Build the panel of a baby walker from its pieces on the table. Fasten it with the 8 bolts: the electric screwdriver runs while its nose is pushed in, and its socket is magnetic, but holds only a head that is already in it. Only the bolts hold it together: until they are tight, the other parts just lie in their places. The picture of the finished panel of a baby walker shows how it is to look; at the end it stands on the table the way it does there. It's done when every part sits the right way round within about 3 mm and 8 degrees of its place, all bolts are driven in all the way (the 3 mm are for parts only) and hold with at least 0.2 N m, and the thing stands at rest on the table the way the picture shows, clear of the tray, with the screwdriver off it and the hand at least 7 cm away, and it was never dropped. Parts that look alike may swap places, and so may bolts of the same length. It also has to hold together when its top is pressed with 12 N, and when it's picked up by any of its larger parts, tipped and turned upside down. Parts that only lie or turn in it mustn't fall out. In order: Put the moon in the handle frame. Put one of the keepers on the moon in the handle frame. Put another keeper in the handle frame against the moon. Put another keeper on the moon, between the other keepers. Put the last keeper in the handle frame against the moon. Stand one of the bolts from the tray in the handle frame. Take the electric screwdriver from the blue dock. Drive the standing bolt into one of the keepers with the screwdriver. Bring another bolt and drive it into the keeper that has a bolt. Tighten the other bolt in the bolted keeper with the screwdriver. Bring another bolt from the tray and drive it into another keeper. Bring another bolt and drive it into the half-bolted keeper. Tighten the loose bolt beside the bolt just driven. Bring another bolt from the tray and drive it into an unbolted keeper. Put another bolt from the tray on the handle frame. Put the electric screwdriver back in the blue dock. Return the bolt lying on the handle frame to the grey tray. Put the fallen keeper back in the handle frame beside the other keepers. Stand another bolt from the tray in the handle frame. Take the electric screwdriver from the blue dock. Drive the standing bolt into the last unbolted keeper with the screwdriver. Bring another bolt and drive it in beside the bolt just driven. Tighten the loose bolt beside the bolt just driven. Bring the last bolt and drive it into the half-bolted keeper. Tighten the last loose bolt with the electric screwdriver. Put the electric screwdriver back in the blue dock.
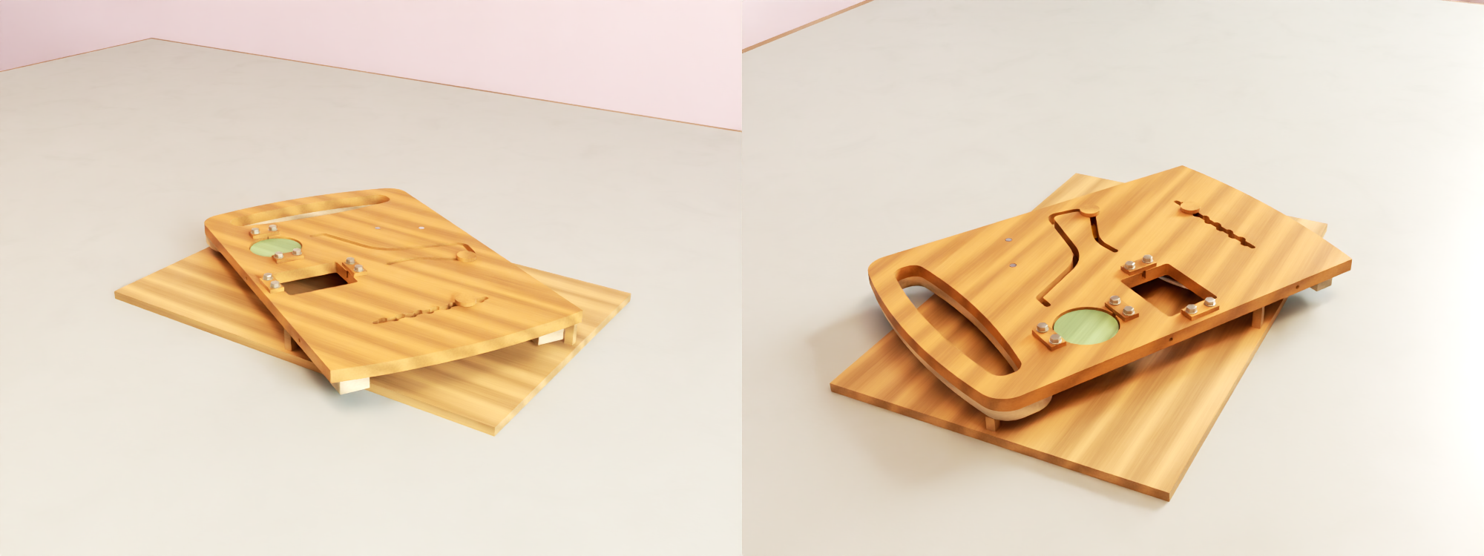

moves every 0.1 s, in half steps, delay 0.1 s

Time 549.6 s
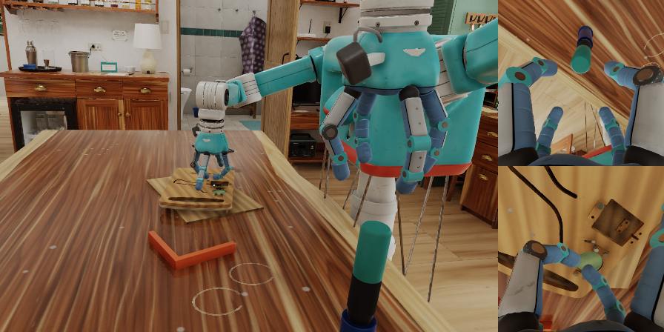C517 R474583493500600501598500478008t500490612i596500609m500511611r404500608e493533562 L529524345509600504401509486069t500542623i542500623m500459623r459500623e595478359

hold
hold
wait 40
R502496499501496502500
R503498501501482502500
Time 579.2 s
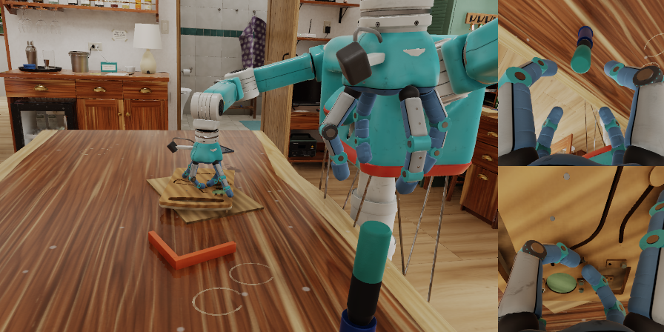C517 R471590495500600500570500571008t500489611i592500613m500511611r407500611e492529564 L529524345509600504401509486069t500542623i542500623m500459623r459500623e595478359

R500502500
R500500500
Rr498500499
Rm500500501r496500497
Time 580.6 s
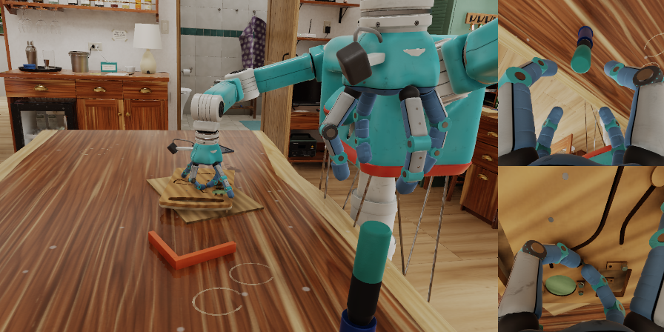C517 R471591496500600500570500571007t500490611i596500609m500510611r404500608e492529565 L529524345509600504401509486069t500542623i542500623m500459623r459500623e595478359

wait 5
Rm500500501
Rt500499501
hold
hold
Rt500500501
hold
hold
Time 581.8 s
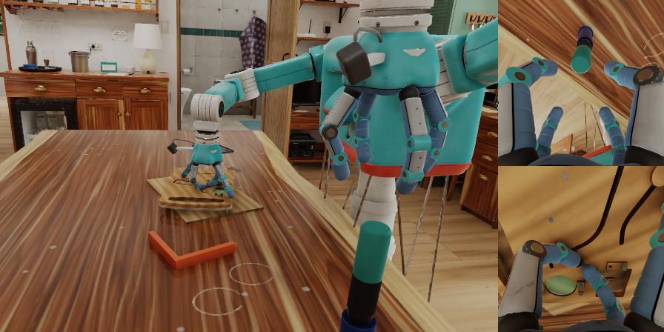C517 R471591496500600500570500571007t500490611i596500609m500510611r404500608e492529565 L529524345509600504401509486069t500542623i542500623m500459623r459500623e595478359

Rm500501500
hold
hold
hold
hold
Rt500499501
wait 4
R502500499
Rt500499500
Rm500500501
hold
Rt500500501m500500501
hold
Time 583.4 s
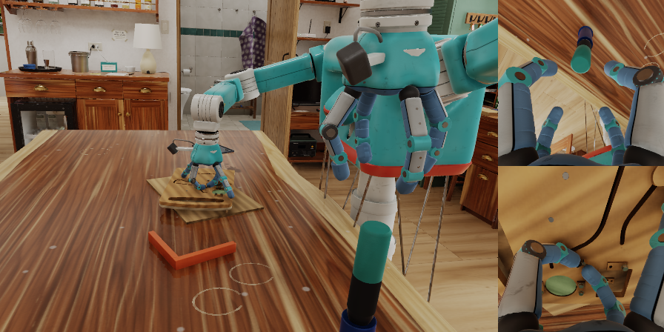C517 R471591495500600500570500571007t500490611i596500609m500511611r404500608e492530564 L529524345509600504401509486069t500542623i542500623m500459623r459500623e595478359

hold
Rm500500501
R500500500t500504500m500495500
hold
Rt500504500m500495500
Rt500499501m500496501
Rt500501500i499500500m500498499r501500501
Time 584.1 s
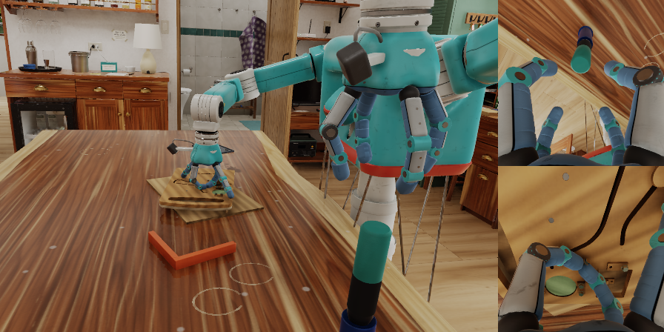C517 R471591495500600500570500571000t500494610i596500609m500505610r404500608e492530564 L529524345509600504401509486069t500542623i542500623m500459623r459500623e595478359

Rt500503498i495500504m500496497r505500504
Ri495500504
Ri495500504r505500504
R502496499t500502500i495500504r505500504
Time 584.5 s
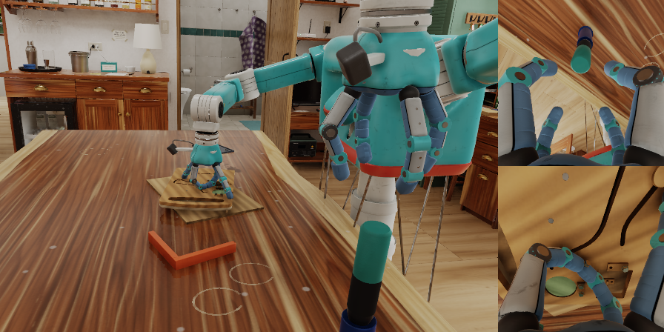C517 R471591495500600500570500571000t500496609i592500612m500503609r408500612e492530564 L529524345509600504401509486069t500542623i542500623m500459623r459500623e595478359

R502492499t500501500i495500504m500499499r505500504
R500484500t500499501m500501501r505500504
R500480500r503500502
R500478500i500500499r501500500
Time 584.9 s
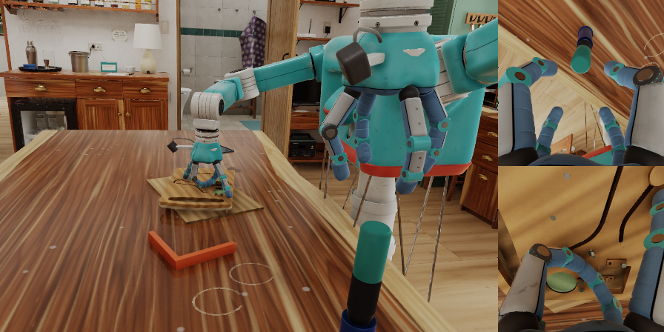C517 R471589495500600500570500571000t500495610i587500616m500504610r413500616e491529565 L529524345509600504401509486069t500542623i542500623m500459623r459500623e595478359

R500478500t500501500i502500499m500499500r499500499
R502484499t500501500r498500498
Ri502500499r498500499
Ri502500498r498500499
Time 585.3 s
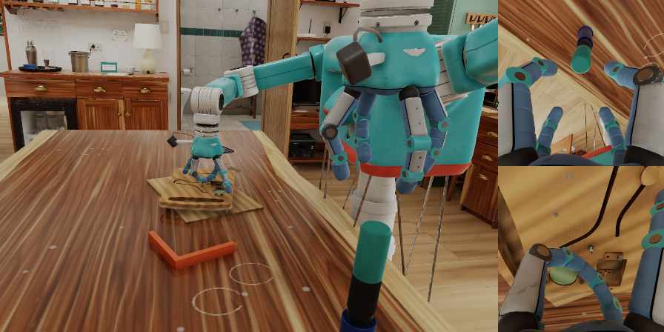C517 R471586495500600500570500571000t500495610i590500614m500504610r412500614e491527565 L529524345509600504401509486069t500542623i542500623m500459623r459500623e595478359

Ri503500498
hold
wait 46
R501494502i502500498r499500499
R497492505t500498500i503500497m500503500r497500498
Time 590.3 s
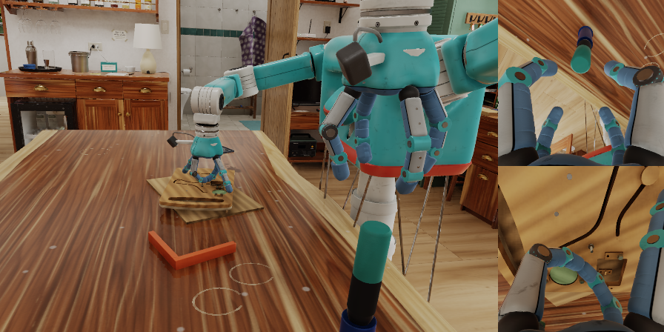C517 R471586495500600500570500571000t500495610i591500613m500504610r410500614e491527565 L529524345509600504401509486069t500542623i542500623m500459623r459500623e595478359

R492494509t500493501m500507501r494500496
R488498515t500493501m500508501r495500496
R487504513r497500497
R492512507
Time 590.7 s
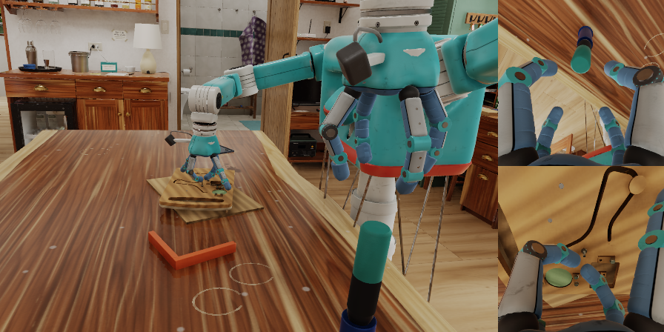C517 R468586498500600500570500571009t500488611i590500613m500511611r405500610e491527566 L529524345509600504401509486069t500542623i542500623m500459623r459500623e595478359

R499514503r498500498
R503508501m500501500r497500497
R503504501
R500502500
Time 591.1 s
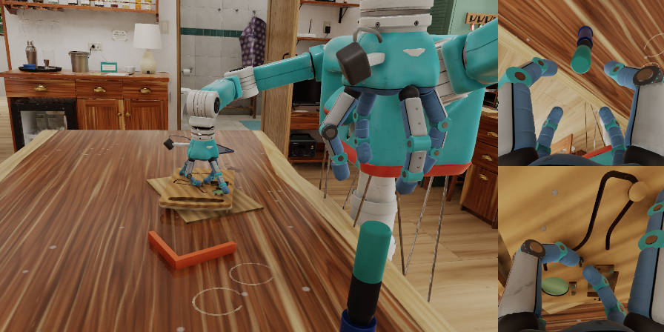C517 R468589498500600500570500571011t500488611i590500613m500512611r406500611e491528566 L529524345509600504401509486069t500542623i542500623m500459623r459500623e595478359

R500500500
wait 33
R502496499
Rt500504500i506500495m500497500r498500498
Rt500505500m500495500
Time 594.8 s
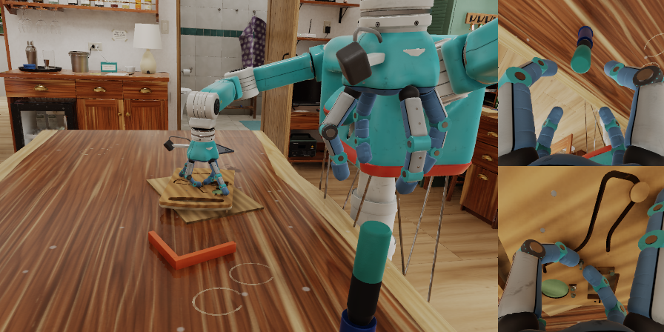C517 R468590498500600500570500571010t500489612i591500613m500512611r406500611e491528566 L529524345509600504401509486069t500542623i542500623m500459623r459500623e595478359

Rt500505500
Rt500505500m500495500
Rt500505500m500495500
Rm500495500
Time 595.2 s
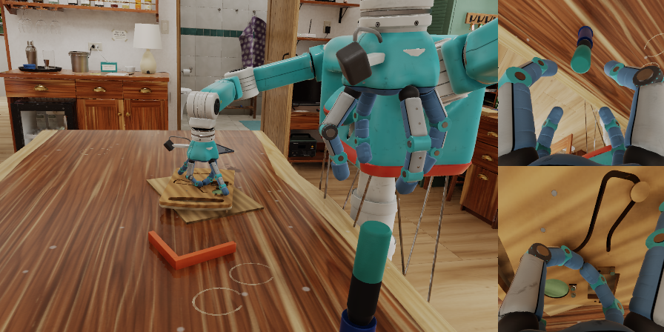C517 R468590498500600500570500571000t500494612i596500609m500507611r407500611e491528566 L529524345509600504401509486069t500542623i542500623m500459623r459500623e595478359

Rt500502498i499500501m500497498r498500498
Rt500502498r499500499
Rt500503498i498500502m500497497
Rm500497498r499500499
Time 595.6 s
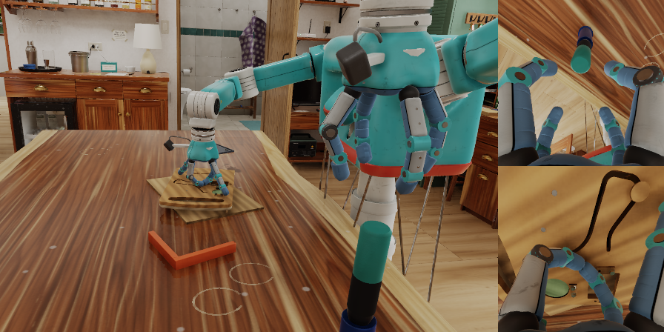C517 R468590498500600500570500571000t500496612i596500609m500506612r407500612e491528566 L529524345509600504401509486069t500542623i542500623m500459623r459500623e595478359

hold
Rt500502499i499500501
hold
hold
hold
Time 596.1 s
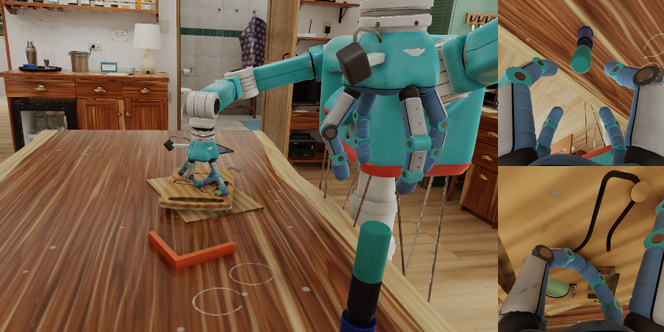C517 R468590498500600500570500571000t500496612i594500611m500506612r409500613e491528566 L529524345509600504401509486069t500542623i542500623m500459623r459500623e595478359

hold
hold
hold
hold
R501486502t500502498m500496498
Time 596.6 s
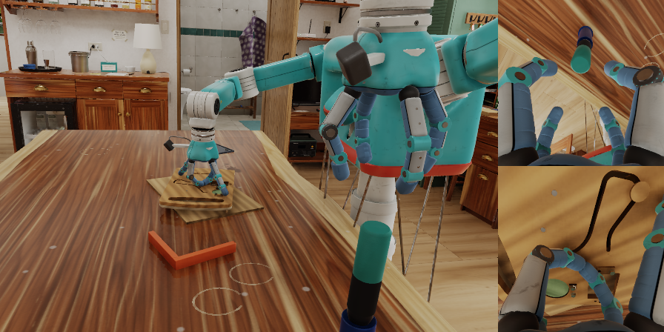C517 R468590498500600500570500571000t500497612i594500611m500506612r409500613e491528566 L529524345509600504401509486069t500542623i542500623m500459623r459500623e595478359

R501470504i499500501r498500499
R501462521
R500464546500502500500
R498472564
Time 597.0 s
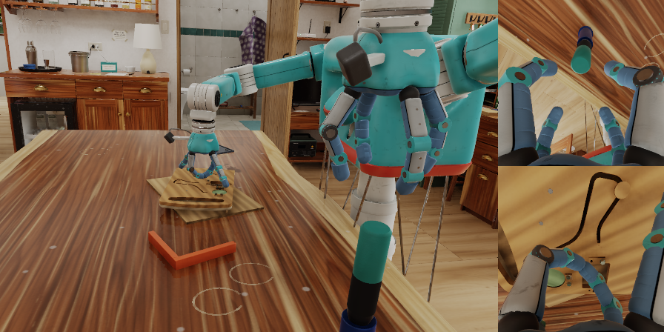C517 R468584501499600500570500571000t500496612i593500611m500506612r408500612e490526569 L529524344509600504401509486069t500542623i542500623m500459623r459500623e595478359

R498480570r501500501
R498486570r502500501
R497490573500502500500r501500501
R497494573
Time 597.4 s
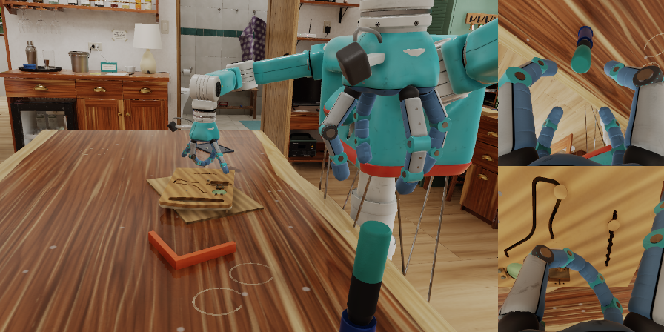C517 R467581518499600500571501570000t500496612i593500611m500506612r409500613e492523587 L529524345509600504401509486069t500542623i542500623m500459623r459500623e594478359

R497498573500502500500r501500501
R498498570r500500499
R499498572r499500499
R497496573500502500500r500500499
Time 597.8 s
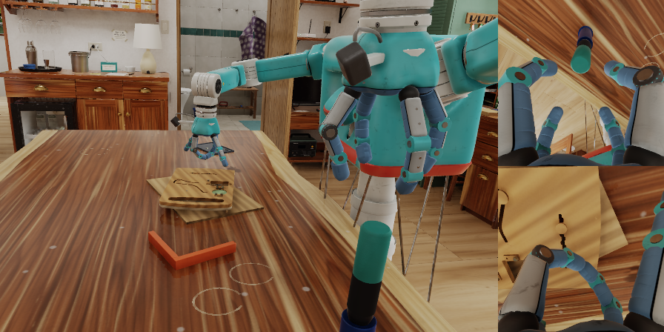C517 R466581532499600500572501569000t500496612i593500611m500506612r409500613e495522597 L529524345509600504401509486069t500542623i542500623m500459623r459500623e594478359

R495496573r501500501
R496494571502502499500
R496494571
R496494571500502500500
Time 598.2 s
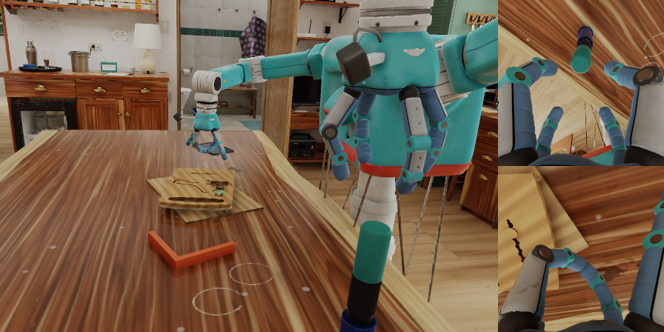C517 R465581548499600500573500568000t500496612i593500611m500506612r409500613e501520610 L529524345509600504401509486069t500542623i542500623m500459623r459500623e594478359

R496498571
R497498573500502500500
R499496572
R499496572500502500500
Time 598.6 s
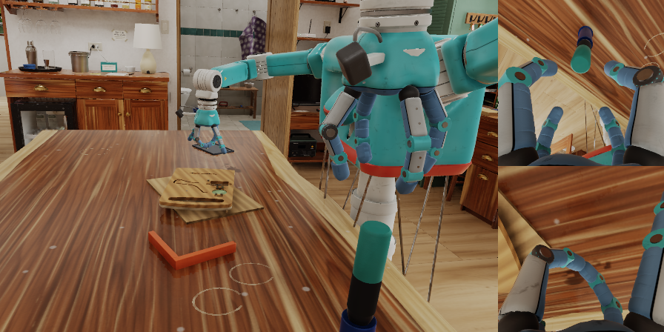C517 R464581564499600500574501567000t500496612i593500611m500506612r410500614e508517620 L529524345509600504401509486069t500542623i542500623m500459623r459500623e594478359

R499498574
R497496575500502500500t500502499
R497494575
R499494572500502500500
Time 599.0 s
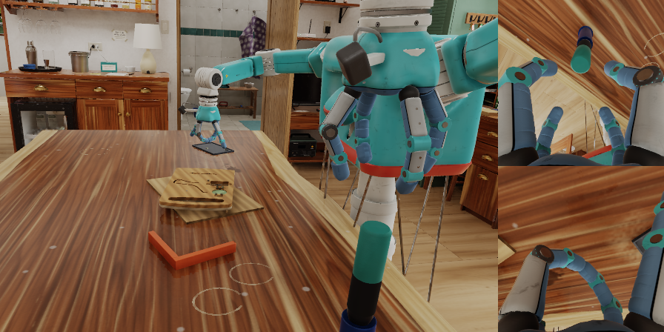C517 R464580580500600500575500566000t500497612i593500611m500505612r410500614e515514628 L529524345509600504401509486069t500542623i542500623m500459623r459500623e594478359

R499496574
R497496575500502500500
R496498571
R497498568500502500500
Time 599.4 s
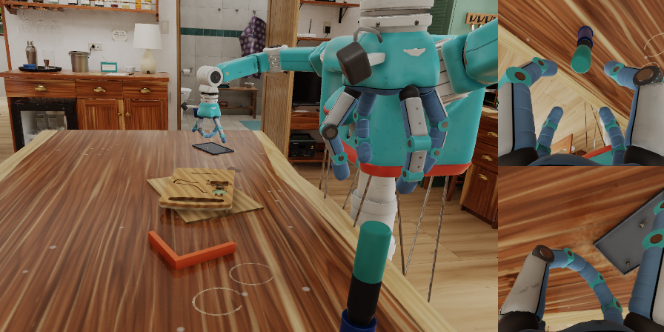C517 R463580597500600499576501565000t500497612i593500611m500505612r410500614e522511634 L529524345509600504401509486069t500542623i542500623m500459623r459500623e595478359

R498500570
R497510568
R495524567
R493532563503502501500
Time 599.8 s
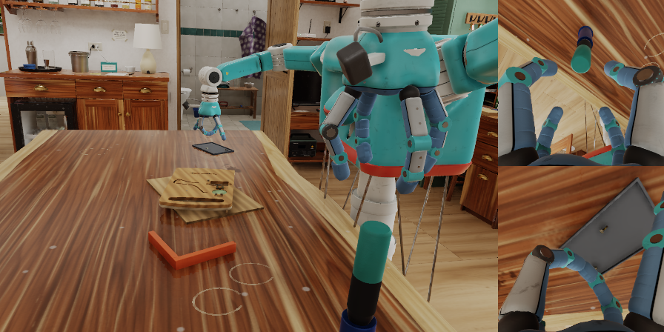C517 R462583612500600499576501565000t500497612i593500611m500505612r410500614e527509637 L529524345509600504401509486069t500542623i542500623m500459623r459500623e595478359

R497534556
R498532545
R499528536
R499524530
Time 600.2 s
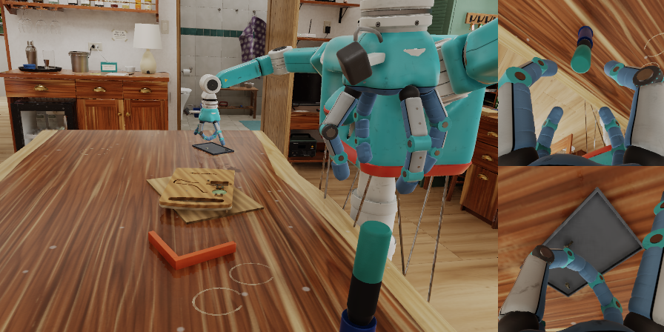C517 R461590623500600500577500564000t500497612i593500611m500505612r410500614e528512638 L529524345509600504401509486069t500542623i542500623m500459623r459500623e595478359

R502516525
R502510518
R502504512
R502502506
